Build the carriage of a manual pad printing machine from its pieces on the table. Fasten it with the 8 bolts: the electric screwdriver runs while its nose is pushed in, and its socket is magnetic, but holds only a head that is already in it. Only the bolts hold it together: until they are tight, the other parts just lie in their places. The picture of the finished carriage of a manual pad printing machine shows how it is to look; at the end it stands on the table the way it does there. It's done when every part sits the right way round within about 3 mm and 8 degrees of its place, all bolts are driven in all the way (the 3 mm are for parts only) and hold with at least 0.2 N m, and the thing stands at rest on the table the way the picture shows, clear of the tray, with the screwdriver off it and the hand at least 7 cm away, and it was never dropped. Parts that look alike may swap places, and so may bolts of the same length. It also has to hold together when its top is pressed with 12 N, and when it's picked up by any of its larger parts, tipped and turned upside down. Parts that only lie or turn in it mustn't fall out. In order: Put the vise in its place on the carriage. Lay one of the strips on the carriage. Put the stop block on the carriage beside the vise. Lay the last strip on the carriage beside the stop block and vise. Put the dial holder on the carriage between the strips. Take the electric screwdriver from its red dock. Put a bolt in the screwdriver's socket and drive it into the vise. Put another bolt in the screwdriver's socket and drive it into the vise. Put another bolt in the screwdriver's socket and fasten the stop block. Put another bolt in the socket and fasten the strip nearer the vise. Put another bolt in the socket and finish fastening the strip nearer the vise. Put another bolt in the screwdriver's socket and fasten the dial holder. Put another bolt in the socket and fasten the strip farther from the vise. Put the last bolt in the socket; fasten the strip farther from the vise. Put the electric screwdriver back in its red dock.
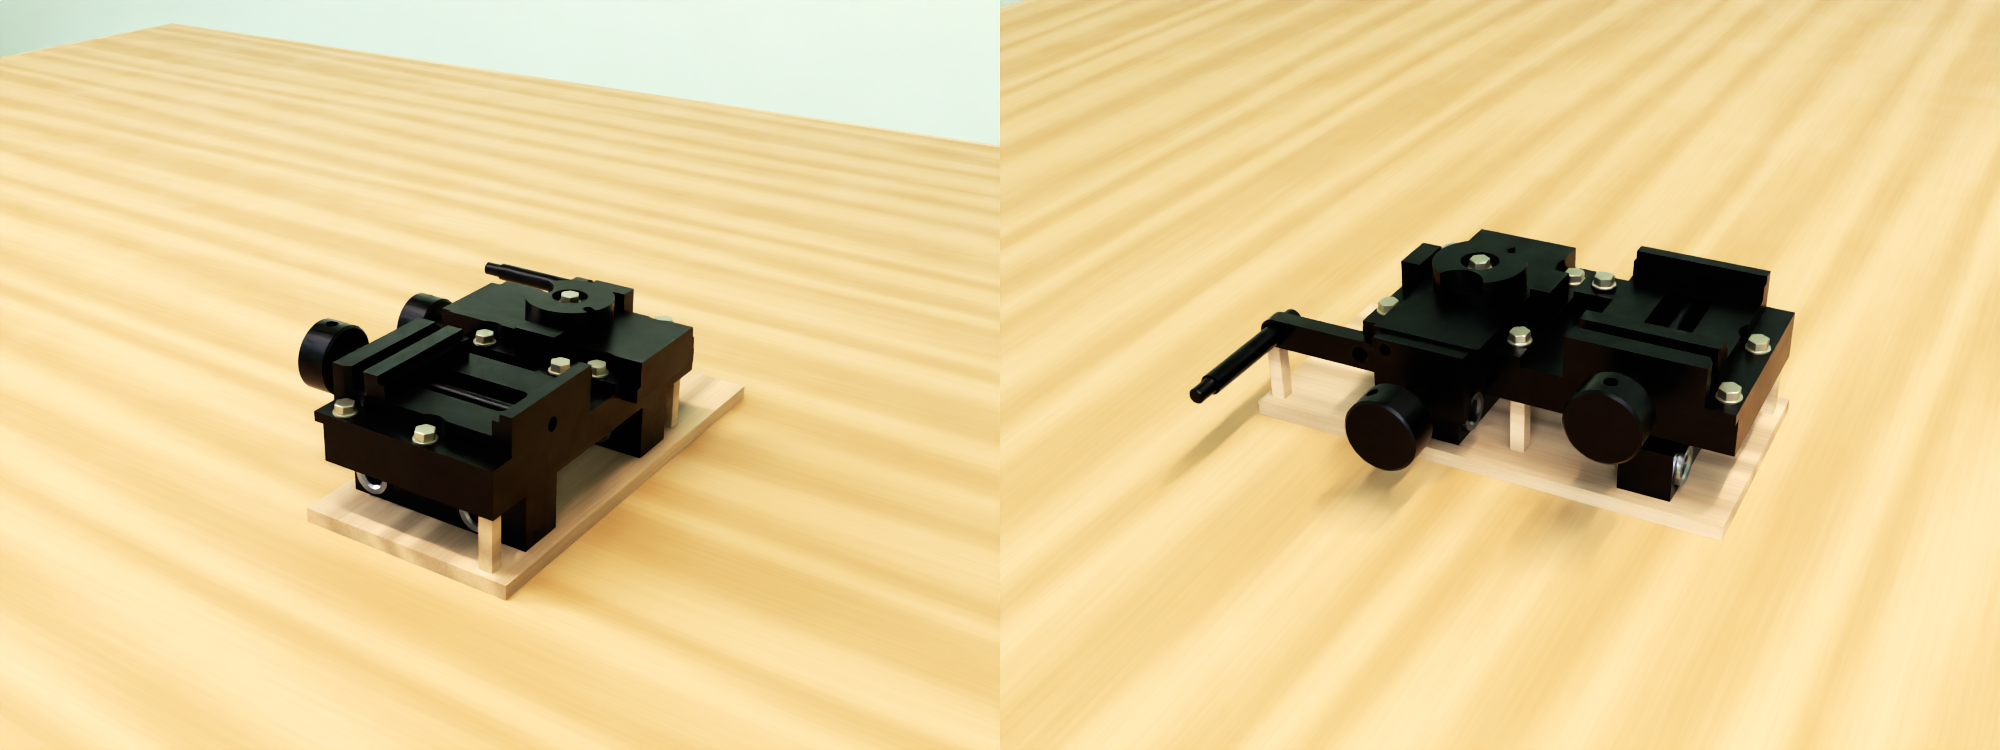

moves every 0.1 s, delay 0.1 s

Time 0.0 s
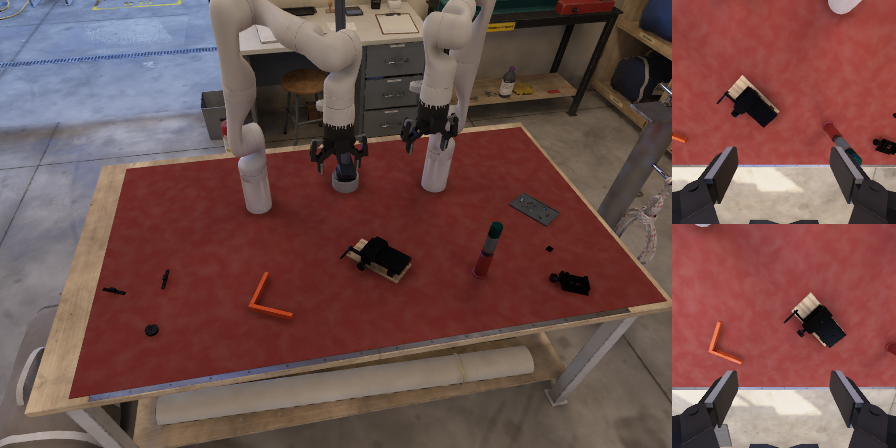C545 R499682479500600500599500517085e437598527 L558678495500600500598500518085e591597566

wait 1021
R498501500500501500460 L502501499500499500480
R489505498500507500460 L511504496500497500500
R478509495500514500460 L523507493500494500500
R464516493500521500464 L535511488500490501500
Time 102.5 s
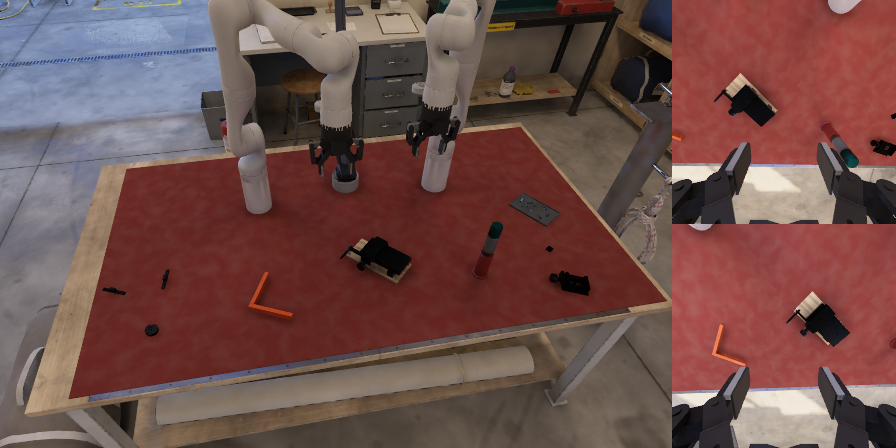C545 R495684478500600500600500507045e435598529 L563680493500600500598499522065e591597566

R454520491500527500500 L544514485500487501500
R450522492500530500500 L548518484501486501500
R449521493500530500500 L548517484500486501500
R449520493500530500500 L548517485500486501500
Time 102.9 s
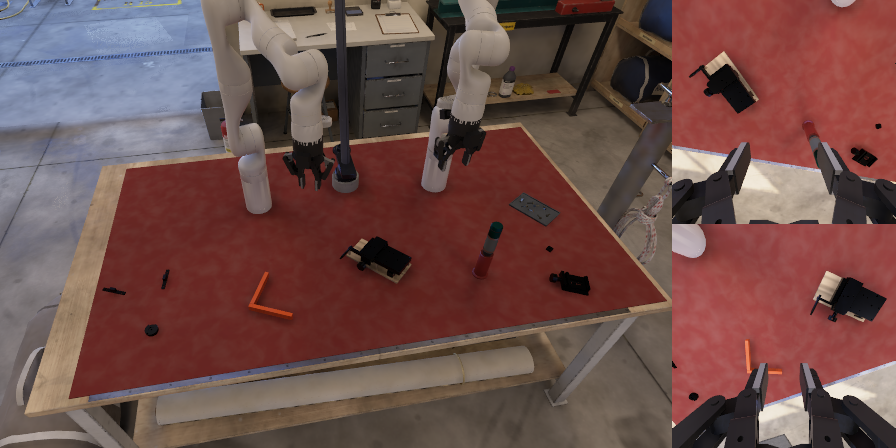C545 R474693475499600500594501466032e429597537 L582687486499600501591501541065e593597563

R450518492500530500500 L547517485500487501500
R451518491500529500500 L547519485500487501500
R452520490499529500500 L548520485500487500500
R452521491499530500500 L548522486501486500500
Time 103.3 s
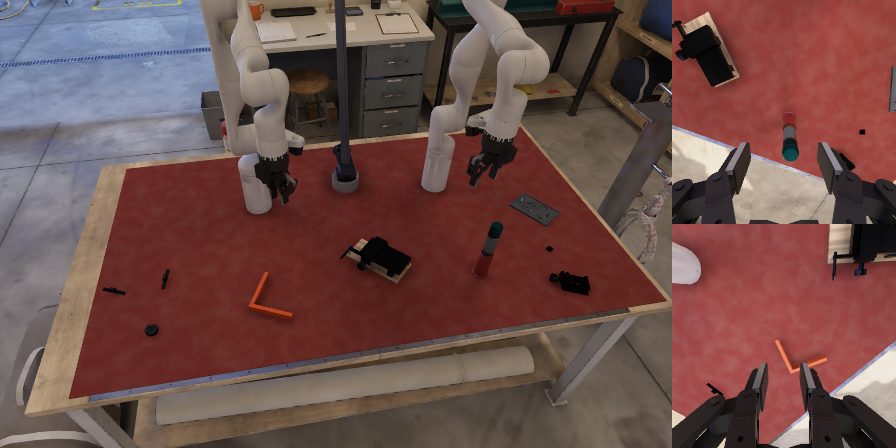C545 R453702472500600500571500429032e427597541 L602694480497600501582502558065e596598556

R452520492500530500500 L546523486501487500500
R451519493500529500500 L544525486500487501500
R450519492500529501500 L543527487500488501500
R450520491499530501500 L543530488500488500500
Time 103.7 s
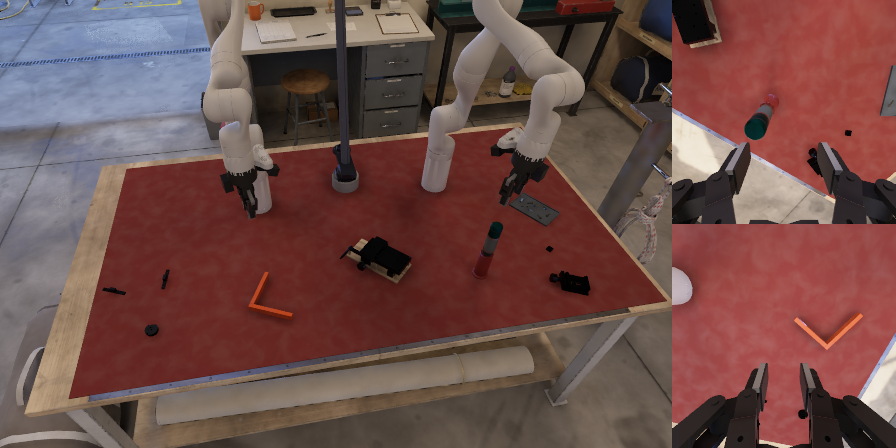C545 R433710469500600500534500406032e427597539 L621705474495600502569502572065e602601544

R450521490500530501500 L542531487500488500500
R450521490500529500500 L542530486500488500500
R451521491500529500500 L542531486500488500500
R451520492499530501500 L541532487500489500500
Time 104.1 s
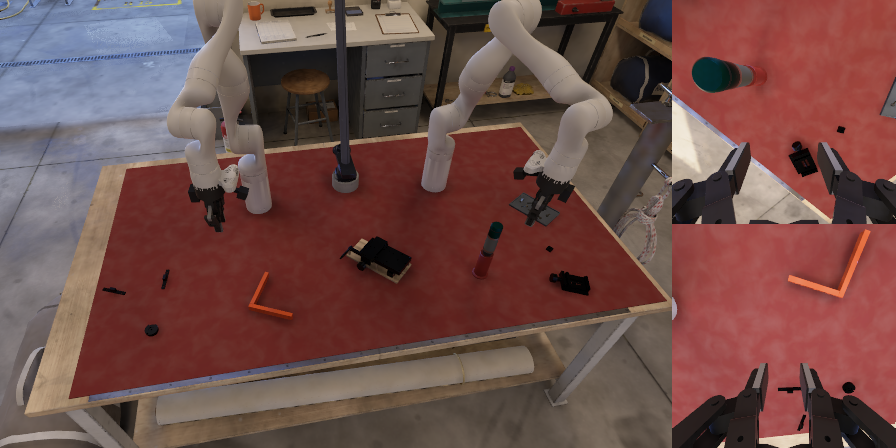C545 R412719465501600501491501400032e426598530 L639718468495600502555502583065e611607531

R451519491499530501500 L540533488500489501500
R451519490499529501500 L539535488500489501500
R451520490500529500500 L539536488501489500500
R451520489500530500500 L537536488501489500500e523526472
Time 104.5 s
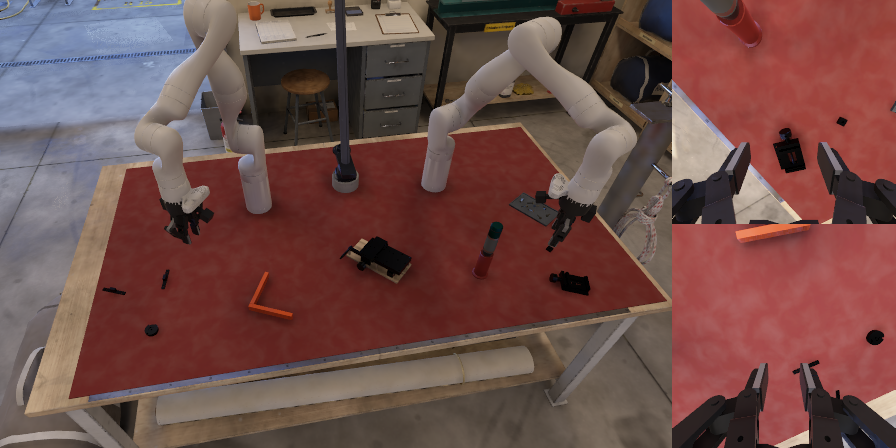C545 R391727461500600500449501414032e422601516 L655733462493600502541501591065e623617519

R451521489500530501500 L537534489500489500500
R452521491499529501500 L537534488500489500500
R451522493499529500500 L537533488500490500500
R450521493499530500500e479520465 L530529489500492500500
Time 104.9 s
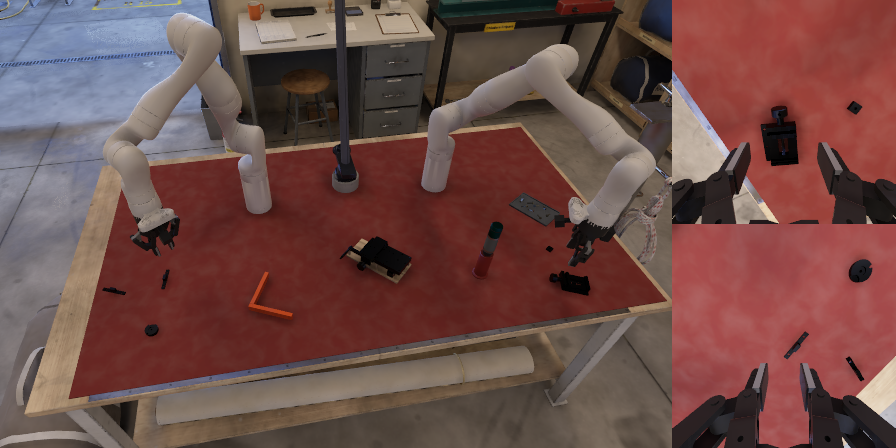C545 R370736458500600500417500444032e414607500 L671748457492600502527500596065e634630509

R451521493500530500500 L524522492500493500500
R450520491500529501500 L512512494
R449520491499529501500
R449520491499529501500
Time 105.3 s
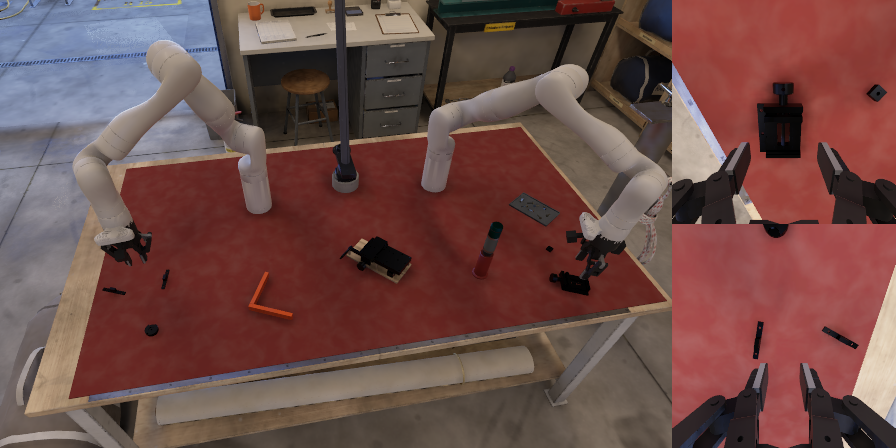C545 R349745454500600500401500485032e403618486 L677754455492600502520499598065e639637505

R451520493499529500500
R460517494500524500500
R469513497500518500500
R484507497499509501500
